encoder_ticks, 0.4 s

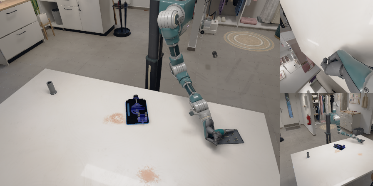R joints 13 -10 46 82 1 -18 138, 558 -463 84, 90 -39 19, 2 -41 -91, 0, tips 36 65 102, 20 39 67, 5 36 69, -9 30 67, -22 30 68. Torso joints 775. Base. Camera 487 -1129 886, -40 63 -66, 84 54 0
2201,1931,2577,2978,2059,1839,3617,0,36,65,102,20,39,67,5,36,69,-9,30,67,-22,30,68,775,0,0,2048

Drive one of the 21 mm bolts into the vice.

2205,1928,2581,2982,2056,1828,3617,0,34,67,100,20,44,57,5,42,55,-9,40,48,-23,40,45,776,0,0,2048
